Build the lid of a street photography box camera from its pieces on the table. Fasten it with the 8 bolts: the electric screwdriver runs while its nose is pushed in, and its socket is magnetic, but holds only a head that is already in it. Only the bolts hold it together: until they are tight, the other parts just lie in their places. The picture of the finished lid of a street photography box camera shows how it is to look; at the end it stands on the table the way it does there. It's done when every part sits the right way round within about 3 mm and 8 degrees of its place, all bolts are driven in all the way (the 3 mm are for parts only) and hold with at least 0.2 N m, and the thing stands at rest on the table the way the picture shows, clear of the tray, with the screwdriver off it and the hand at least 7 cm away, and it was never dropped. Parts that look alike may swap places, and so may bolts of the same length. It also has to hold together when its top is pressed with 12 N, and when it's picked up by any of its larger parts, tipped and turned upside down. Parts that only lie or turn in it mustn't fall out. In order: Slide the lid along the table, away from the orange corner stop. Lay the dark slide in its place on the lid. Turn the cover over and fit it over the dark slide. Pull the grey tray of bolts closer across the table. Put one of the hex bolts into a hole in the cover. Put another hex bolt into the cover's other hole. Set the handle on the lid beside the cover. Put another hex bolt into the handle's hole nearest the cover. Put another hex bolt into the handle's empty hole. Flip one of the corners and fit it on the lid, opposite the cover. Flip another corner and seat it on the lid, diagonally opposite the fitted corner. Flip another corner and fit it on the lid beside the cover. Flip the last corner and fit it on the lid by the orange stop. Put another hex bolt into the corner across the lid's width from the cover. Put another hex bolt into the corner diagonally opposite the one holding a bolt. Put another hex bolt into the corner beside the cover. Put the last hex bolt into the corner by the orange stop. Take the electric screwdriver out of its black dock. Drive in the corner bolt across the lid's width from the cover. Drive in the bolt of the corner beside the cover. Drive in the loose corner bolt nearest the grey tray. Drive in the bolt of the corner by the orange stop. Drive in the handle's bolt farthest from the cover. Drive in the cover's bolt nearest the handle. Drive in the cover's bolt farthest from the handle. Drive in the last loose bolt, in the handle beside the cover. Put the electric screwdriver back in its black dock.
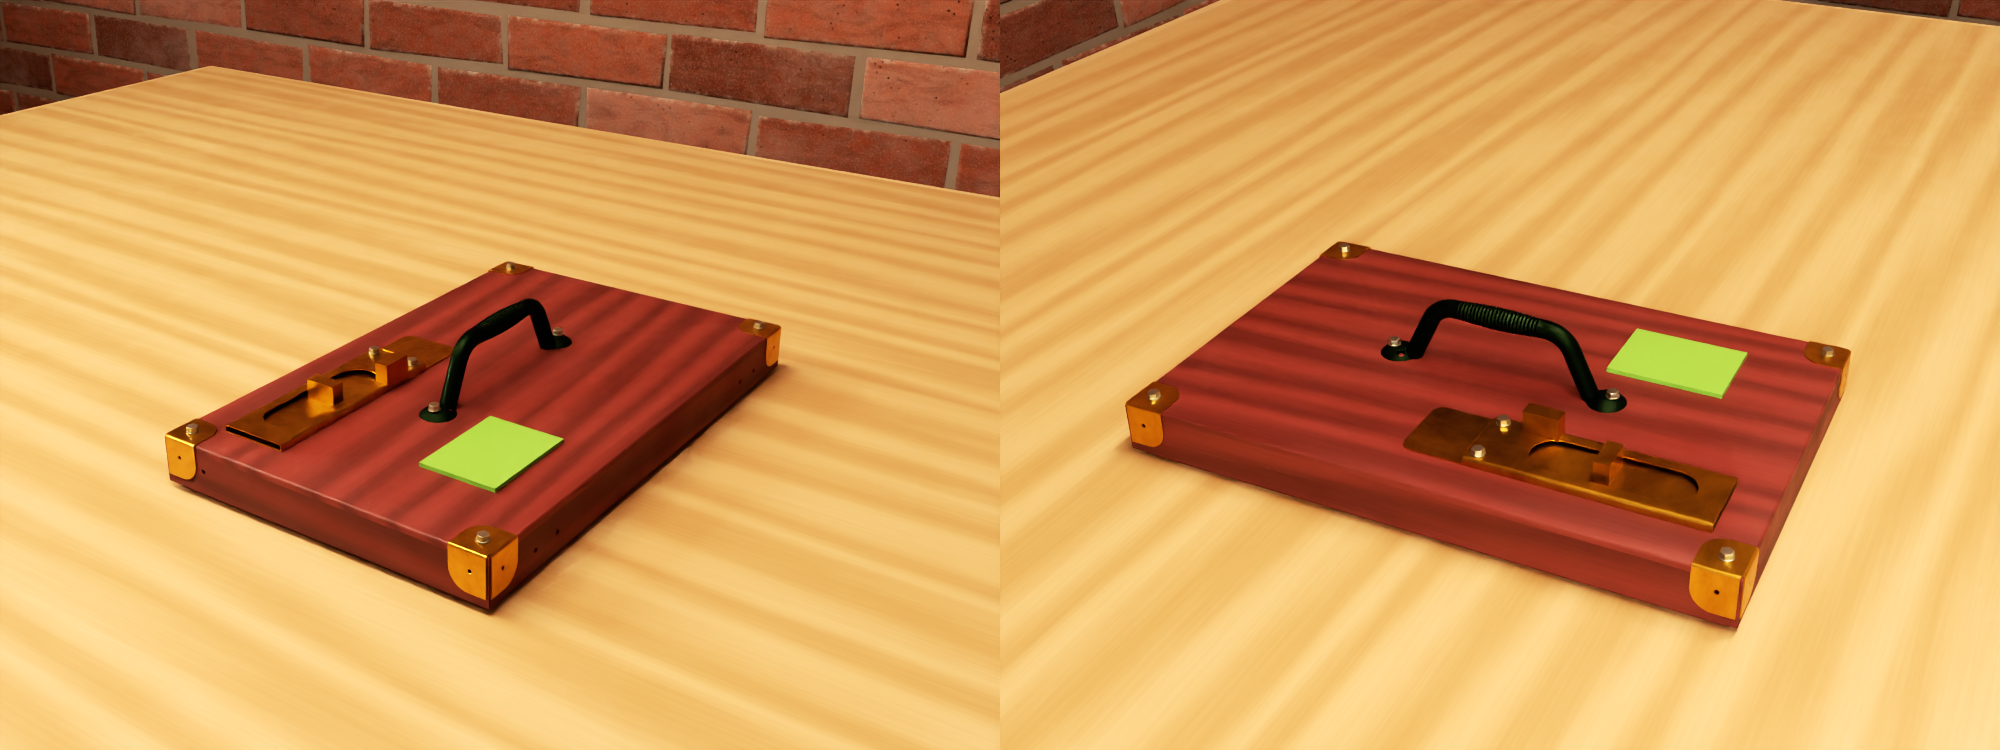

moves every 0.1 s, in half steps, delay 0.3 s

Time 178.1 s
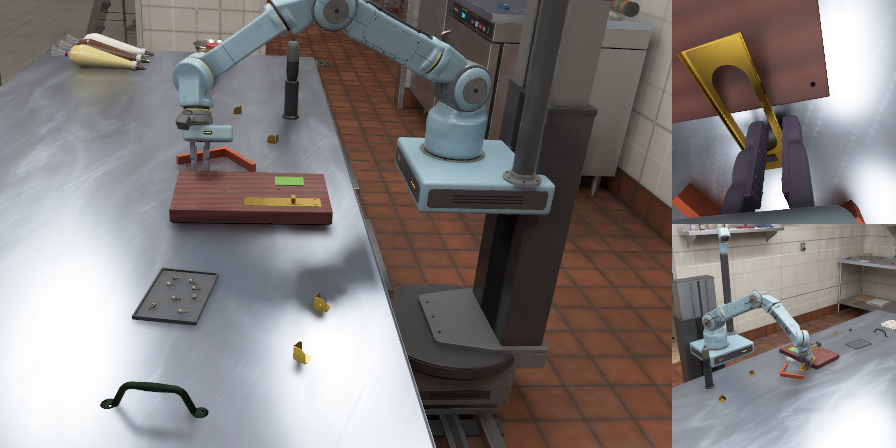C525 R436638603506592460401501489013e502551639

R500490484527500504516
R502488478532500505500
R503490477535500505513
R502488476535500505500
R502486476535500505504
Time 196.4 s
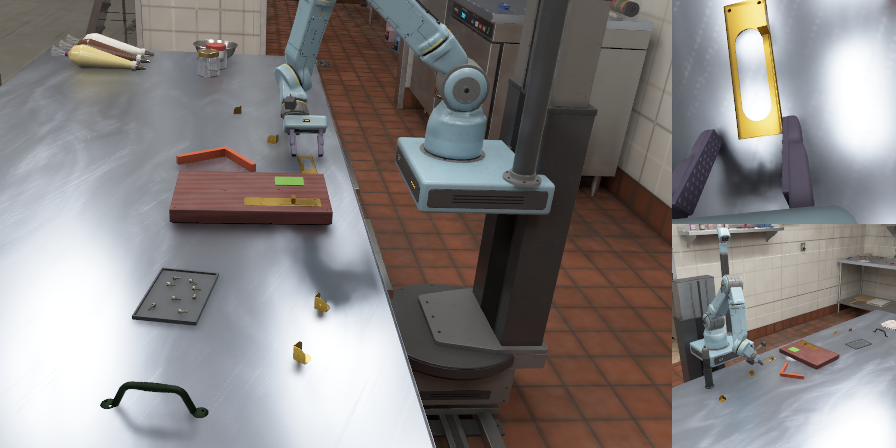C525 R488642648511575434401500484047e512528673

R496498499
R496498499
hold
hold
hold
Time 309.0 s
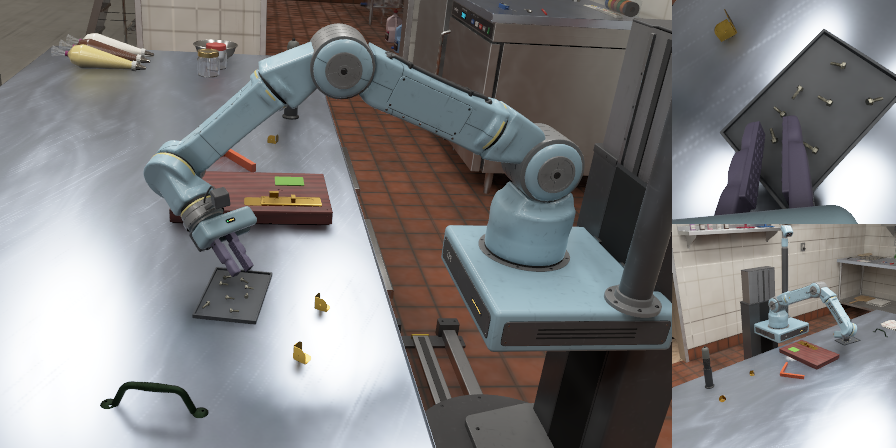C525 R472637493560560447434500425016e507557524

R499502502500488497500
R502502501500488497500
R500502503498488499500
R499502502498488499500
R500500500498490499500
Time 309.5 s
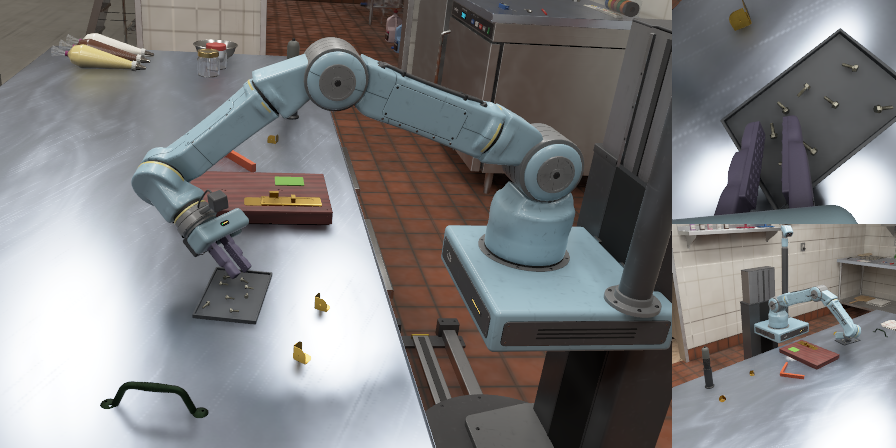C525 R472638493568559456445500417016e505562524

R501500498498494499500
R500500500
hold
hold
hold
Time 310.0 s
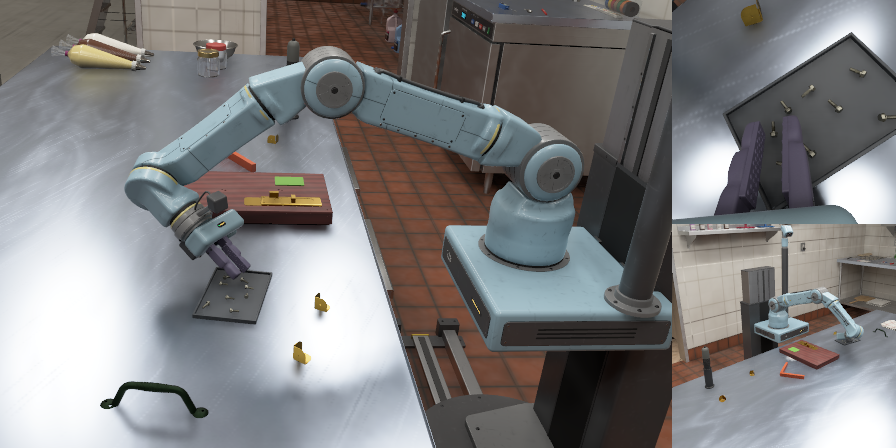C525 R472638494572557461452500412016e504565524

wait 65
R500502500500500500496
R502504504
R504506508500502500496
R505508509
R503510505
R502510501
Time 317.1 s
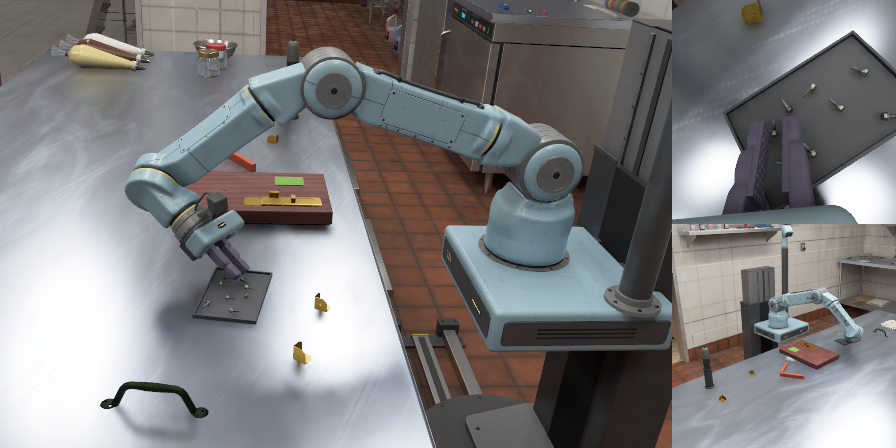C525 R472639494572557460452500412010e504566524

R502508501
hold
hold
hold
hold
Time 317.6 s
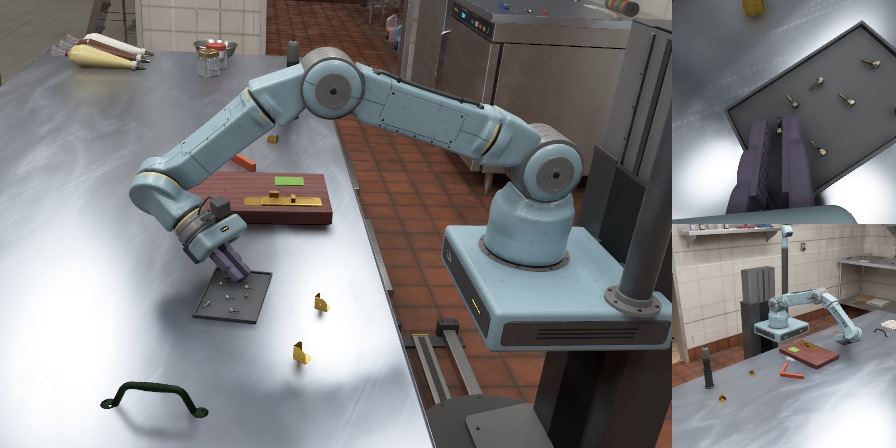C525 R473641495572557460451500413011e504566525

hold
hold
hold
hold
hold
R500502500
R500504500
R500504500
R500500500
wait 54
R499500502
R497500500500502500489
R497500500
hold
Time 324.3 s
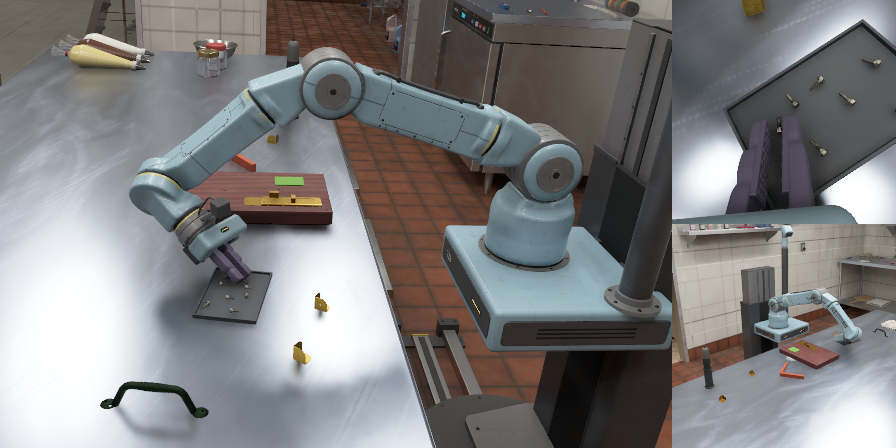C525 R473641495571557460451500413011e504566525

hold
hold
hold
hold
hold
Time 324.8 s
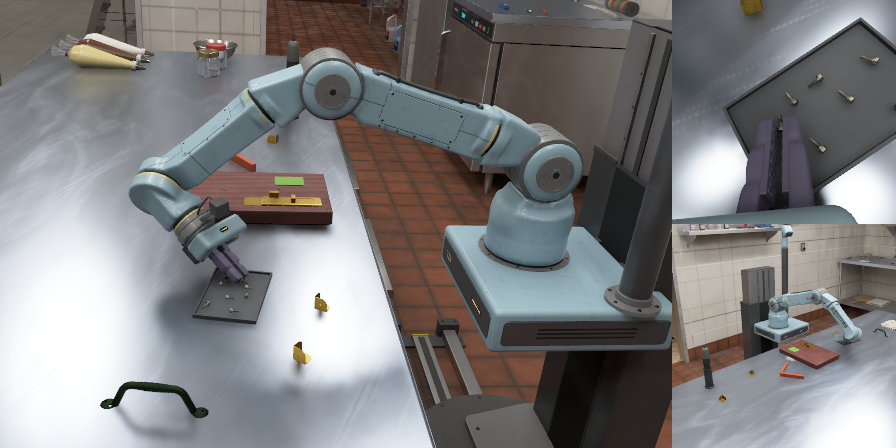C525 R473641495571557459450500413005e503566525

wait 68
R500498500
R500486500
R500472500502500501500
R499466504505502507500
R500466513507506513500
R500468528511508522500
R500474544515512525500
R503478554519512528500
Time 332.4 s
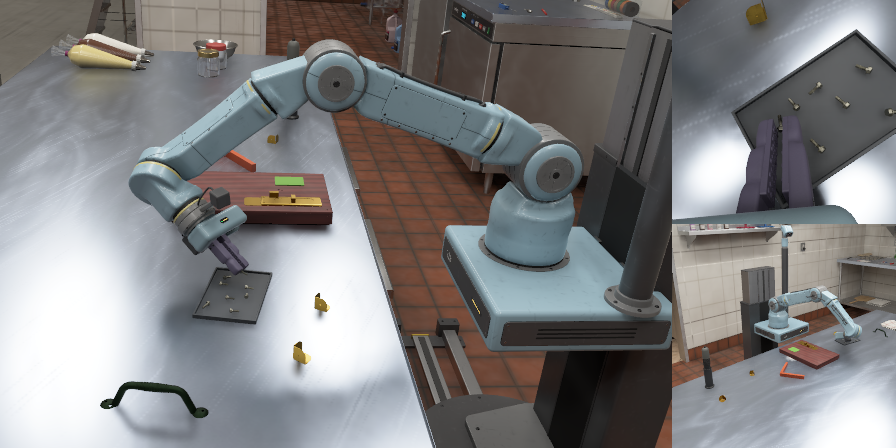C525 R473636496570559460450500413005e505562525

R503480559520512529500
R503482559520512529500
R502484561520512529500
R504484562520512526500
R504486562520512526500
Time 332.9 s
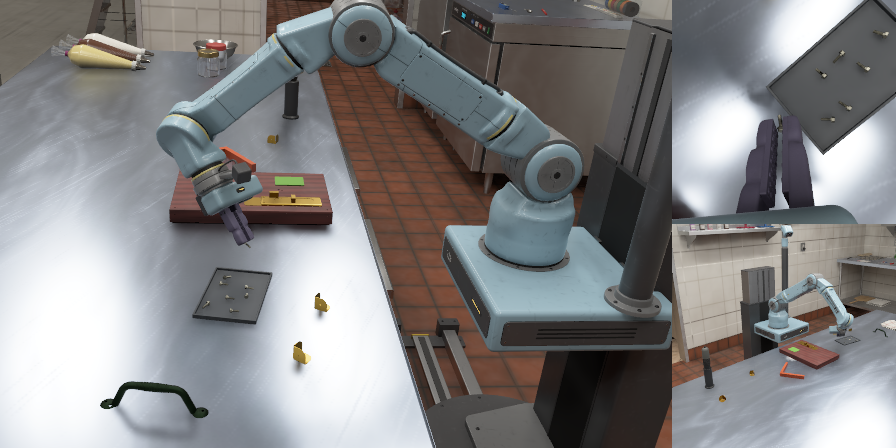C525 R473629508549579464441499419005e515542526

R502490564521512528500
R502492564523512526500
R501492565524512527500
R502494564525512526500
R504496562524512525500
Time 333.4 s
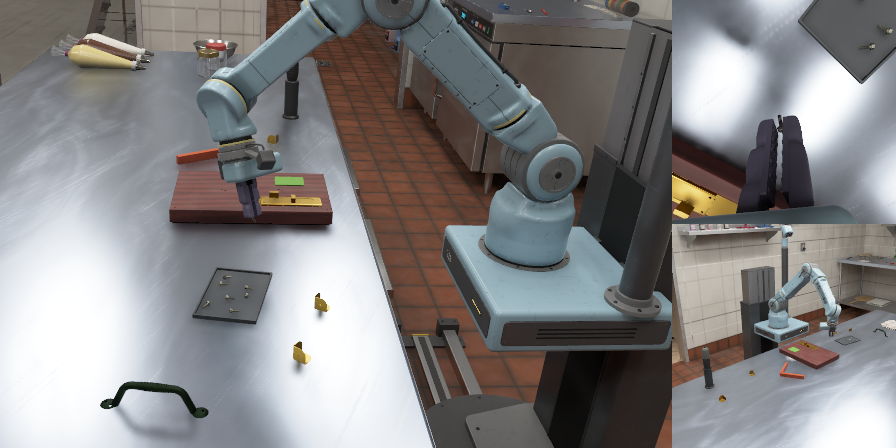C525 R474626525522595476433497426005e527528526

R502498564524512525500
R502500561525512523500
R502504558527512524500
R503506554525512523500
R504506549525512520500
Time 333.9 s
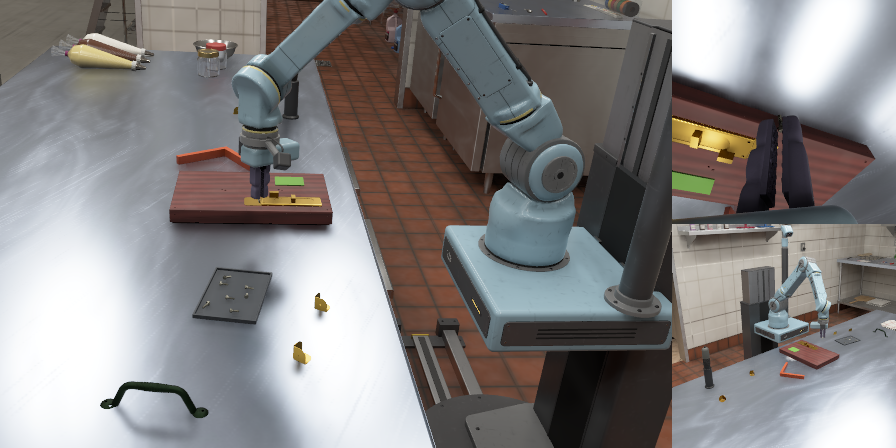C525 R475624543497600497425495434005e535520525

R504510537525510517500
R503518525521508515500
R500524513512504510500
R499528504
R502520501
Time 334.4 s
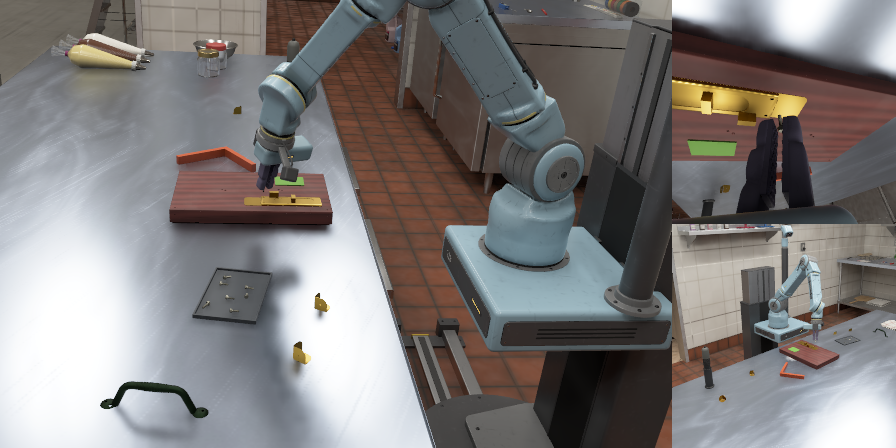C525 R476626556478595521419495441005e538519519

hold
hold
hold
hold
hold
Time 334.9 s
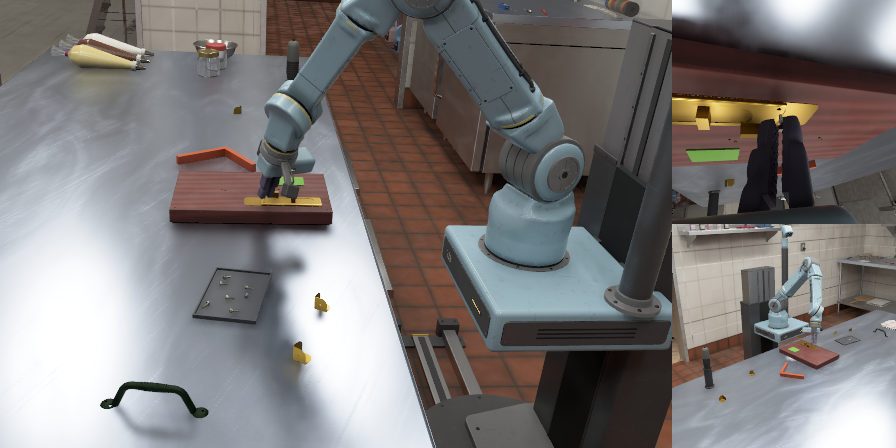C525 R476631558474593527419494442005e535522517

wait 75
R500502497505500497500
R501502496511500493500
R501502496
R503502500
R502504501
R498506499
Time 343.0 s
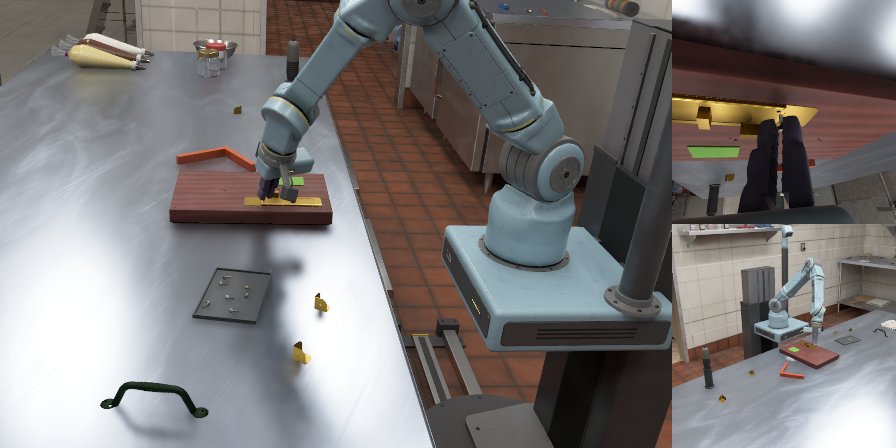C525 R476631557477592531419499442005e535524512

hold
R500504500
R502504501
R500500500
hold
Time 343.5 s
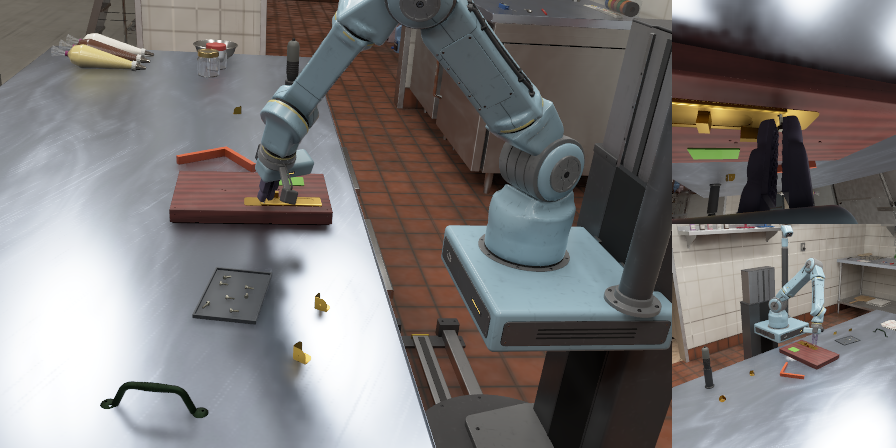C525 R476632558477592531419499442005e534525511

R500500500
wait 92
R499500502
R497500503
R500500503
hold
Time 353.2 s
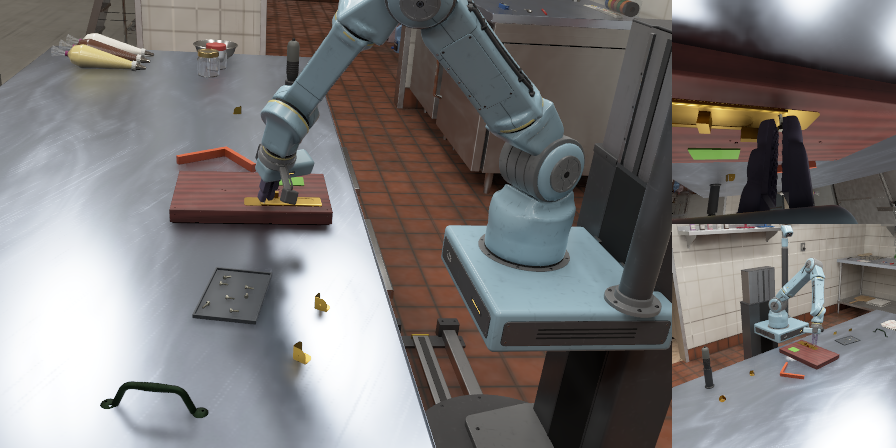C525 R476632558477592531419499442005e534525512

R503500500
R501500498
R500500497
hold
hold
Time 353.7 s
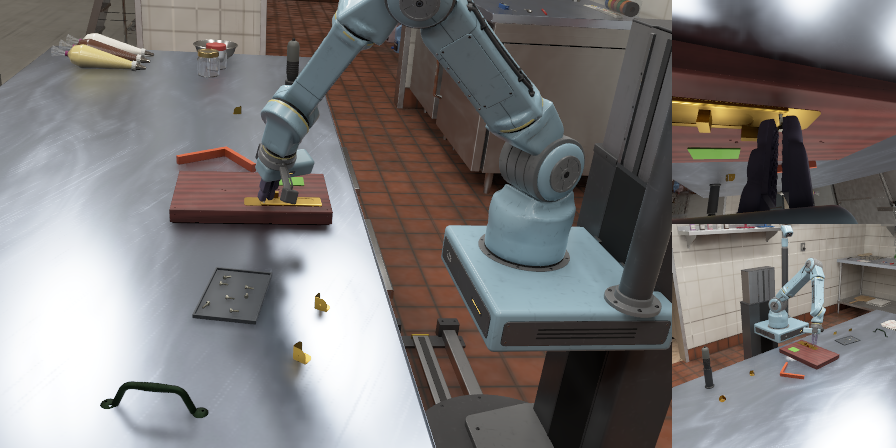C525 R476632558477592531419499442005e534525512

R499502502
hold
hold
hold
hold
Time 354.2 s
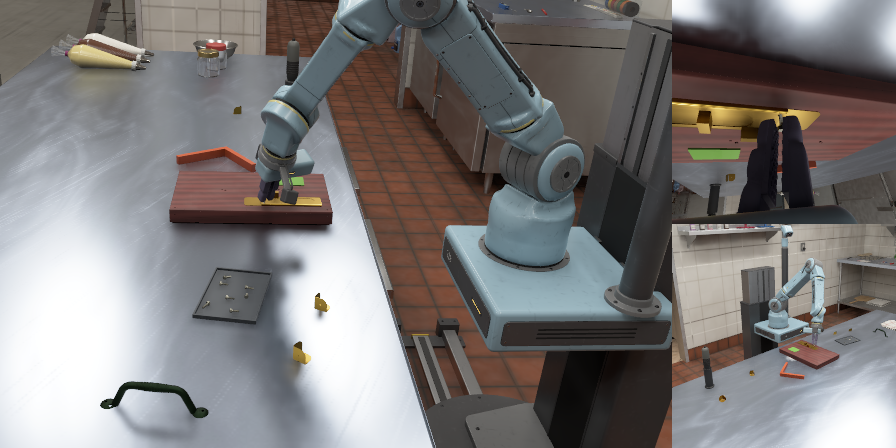C525 R476632558477592531419499442005e534525512

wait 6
R500502500
hold
R500504500
R500504500
R500504500
R500504500
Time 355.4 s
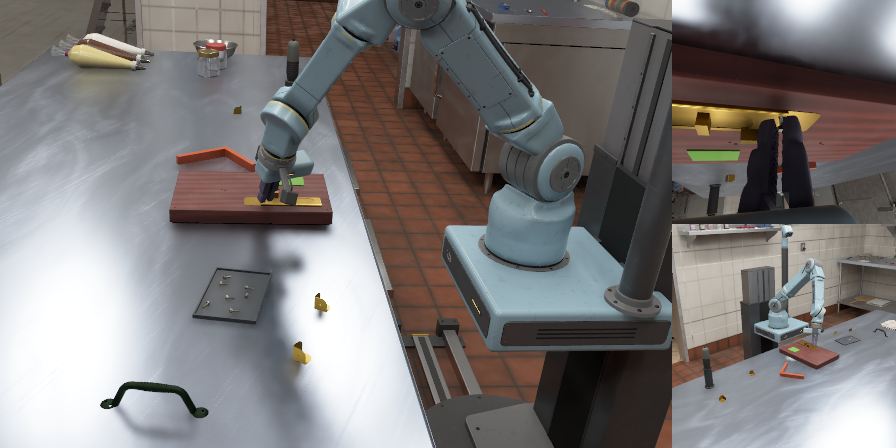C525 R476633558477592531419499442005e534525512

R500504500
R500504500
R500500500
hold
R500500500
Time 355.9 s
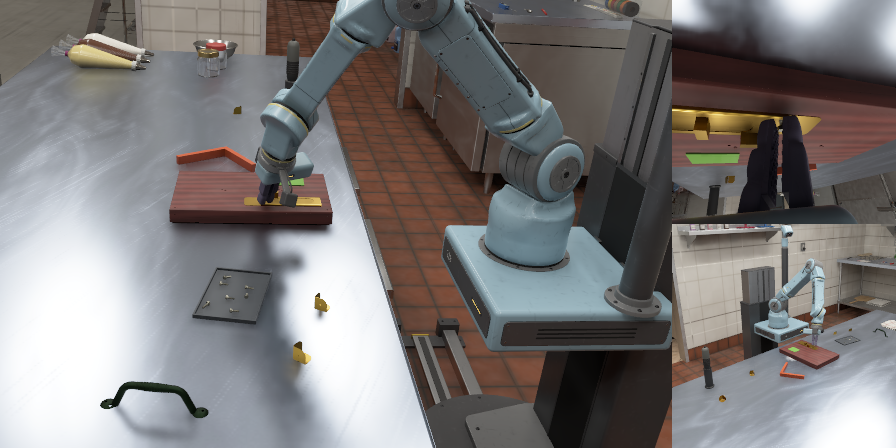C525 R476634558477592531419499442005e533526512

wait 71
R501500498
R503500497
R501502498
hold
R499502502
R499502502
hold
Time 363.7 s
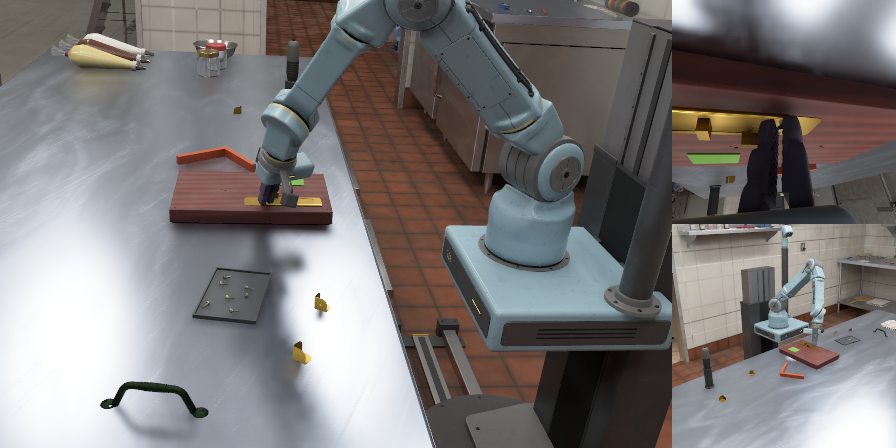C525 R476634557477592531419499442005e533526512

hold
R500502500
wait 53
R498502499500500500514
R498502499500500500506
hold
hold
hold
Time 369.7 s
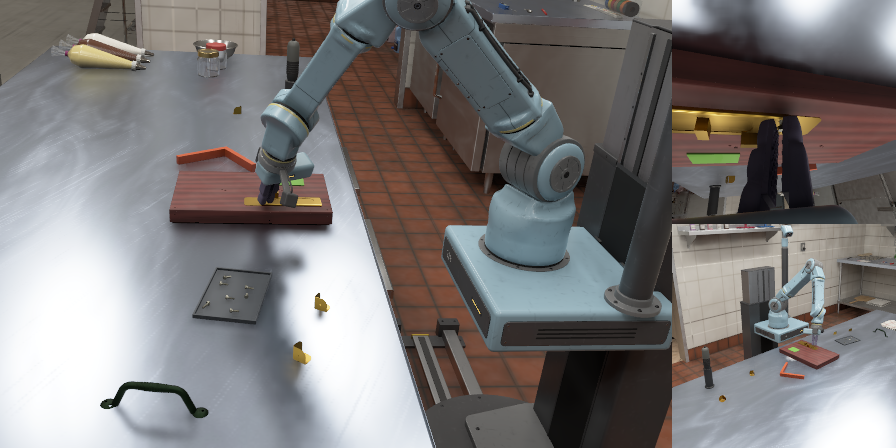C525 R476634558477592531419499442008e533526512

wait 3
R498498499
R498494499
R500490500
R500490500
R498492499
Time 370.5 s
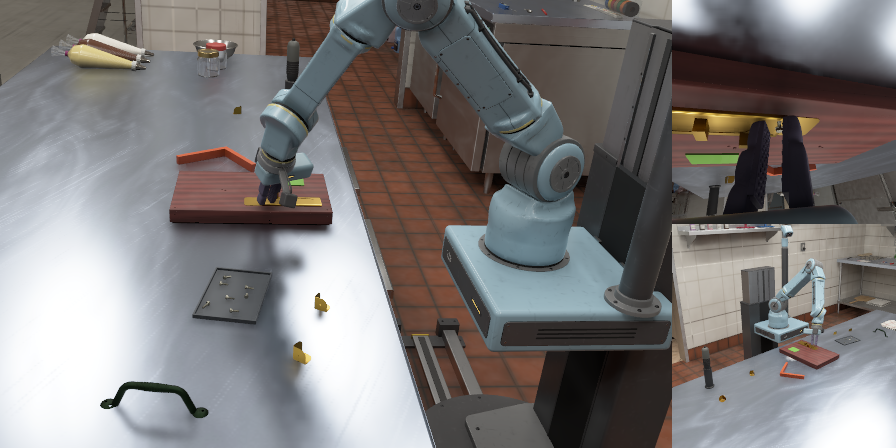C525 R476634557477592531419499442012e533526511

hold
hold
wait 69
R498496499498500499500
R500492497497498497500
R501492493494494495500
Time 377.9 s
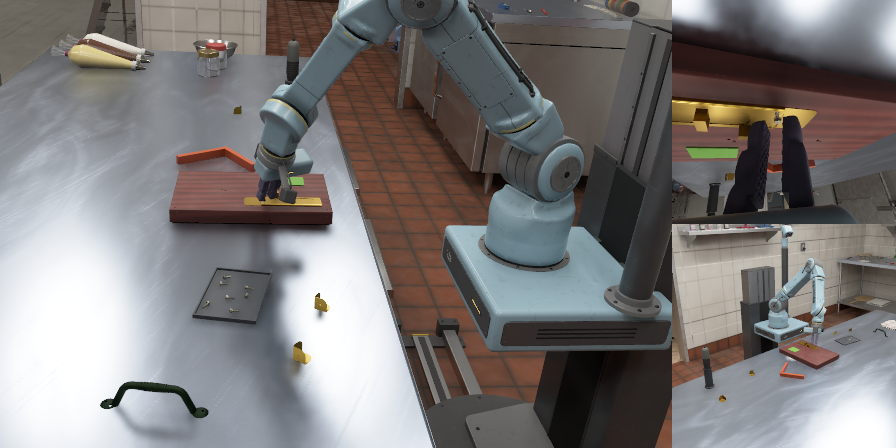C525 R476632557477592531419499442012e534525511

R500496487489492491500
R499502476484488487500
R499504460480484484500
R501504452478480480500
R501504444478480477500
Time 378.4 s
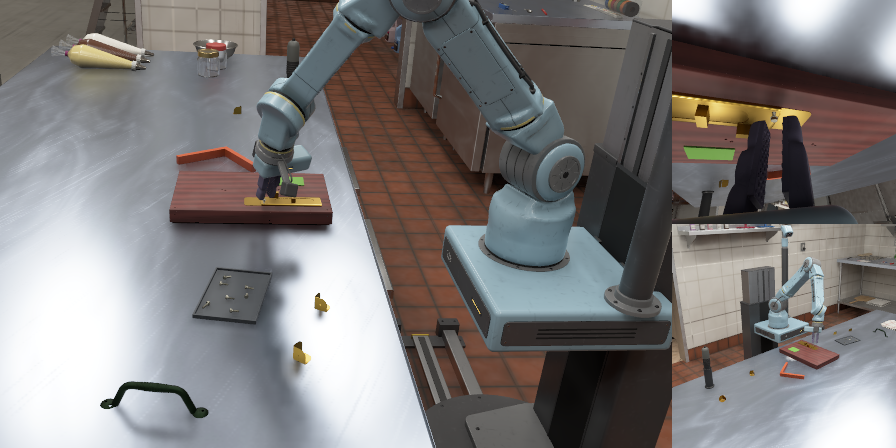C525 R476631555481595524421500438012e535523515

R501506442478480477504
R500508440478480477500
R499508438479480475500
R500508436480480474500
R500508436480478474500
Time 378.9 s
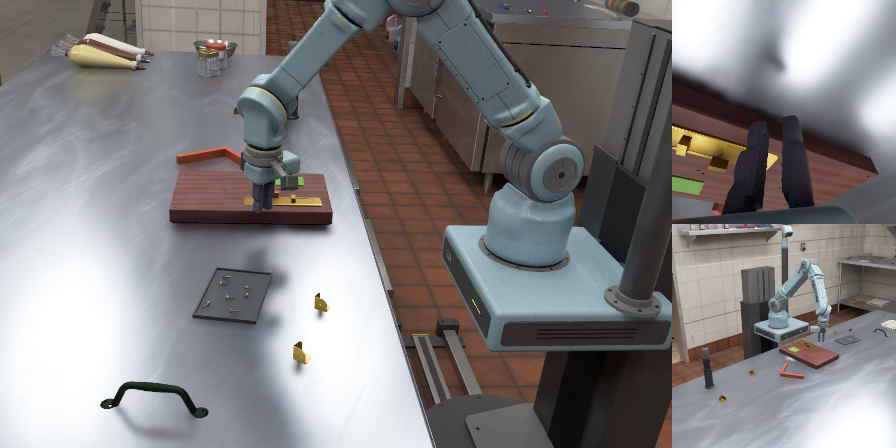C525 R476632540498600502434500425017e533523522

R499508438481480472500
R500508436484480472500
R502510434484480472500
R502508434484480472500
R500506436486480470500
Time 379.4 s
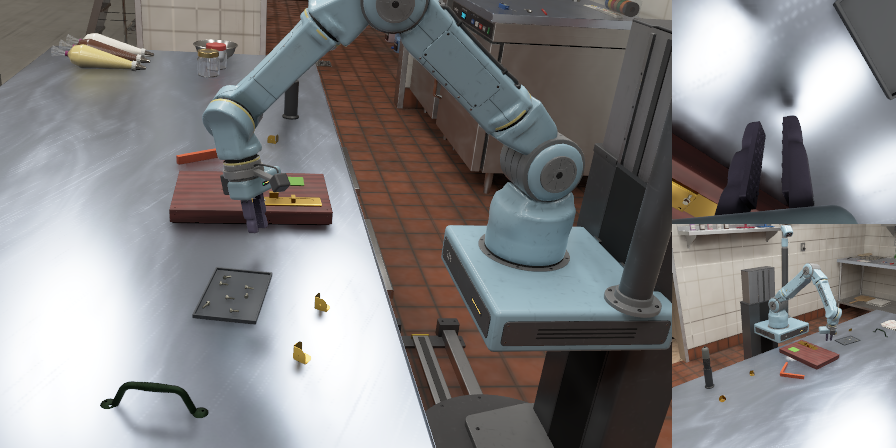C525 R475634523524596487450501414016e525530524

R502506437488480470500
R502510440490480468500
R502510440490480468500
R501510442491480470500
R500508449493482471500
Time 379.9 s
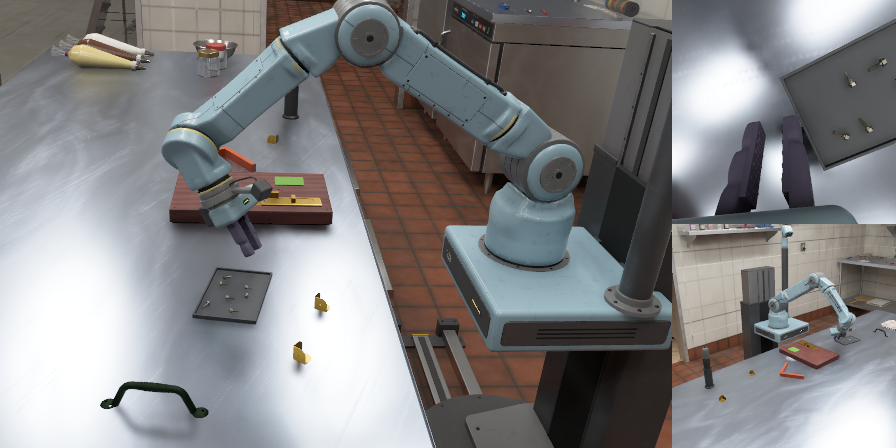C525 R476636505552583483468501405016e516543521

R498506458495484475500
R500502469495488481500
R500502477497490485500
R500502487499492486500
R499502492499494489500
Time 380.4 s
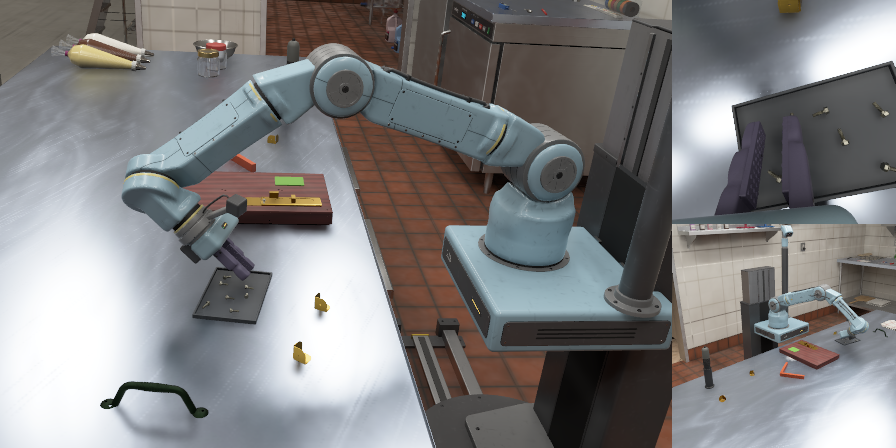C525 R476638492575565488484500401016e507563516

R501502496499496494500
R500500497500498497500
R500500500
hold
hold
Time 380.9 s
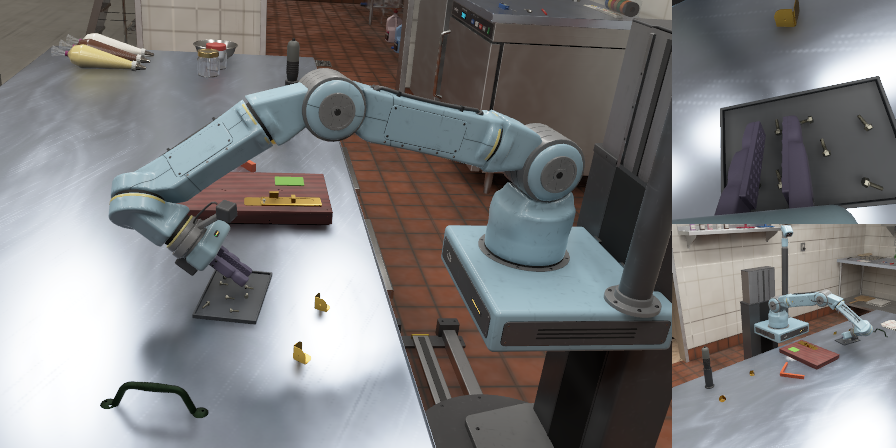C525 R476638489581558492490500400016e504572514

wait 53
R500500500500500500503
R500502500500498500503
R502502501500496500496
R502502501500494500500
R502502501500494500493
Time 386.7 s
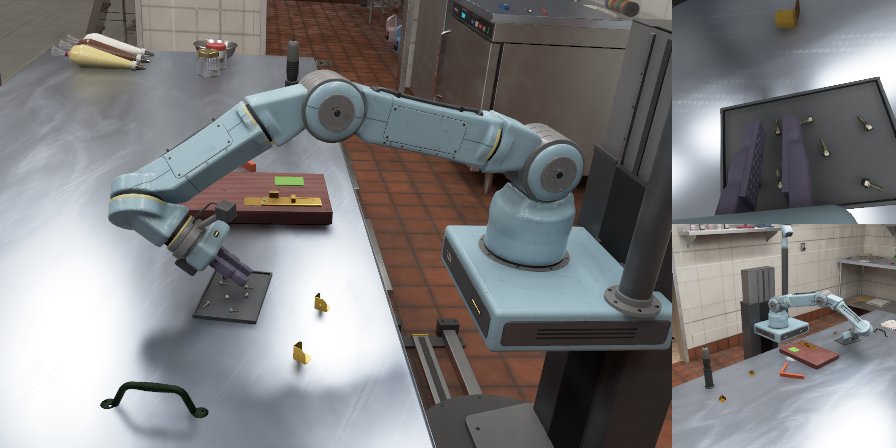C525 R476638489581558492491500400017e504572514

R502504501500494500500
R500504503500496500500
R500504503500496500500
R500506503500496500500
R502506501500498500503
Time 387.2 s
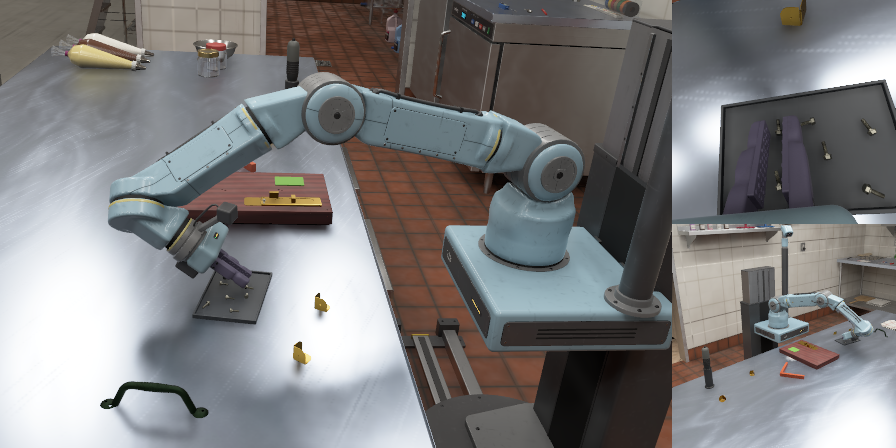C525 R476639489582558497496500400012e504573514

R500508500
R500506500500500500495
hold
hold
hold
